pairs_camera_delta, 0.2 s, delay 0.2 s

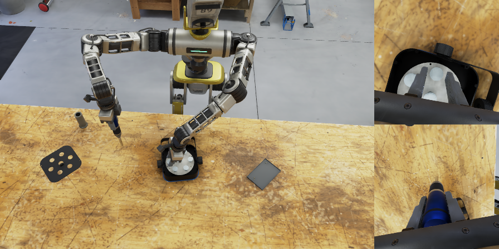R -311 -4 1188, 1 59 81, 8 -80 59, 34. L -82 172 1343, -30 60 74, -18 -80 58, 36. Base. Camera 1245, 0 -59 -81

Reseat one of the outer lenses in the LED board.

R: position x=+0 y=-1 z=-1 rotation rx=+0.0 ry=+0.1 rz=+0.0 grip=-10 | L: position x=-2 y=+6 z=+9 rotation rx=-0.1 ry=+0.0 rz=+0.0 | base forward=+0 left=+0 turn_left=+0.0
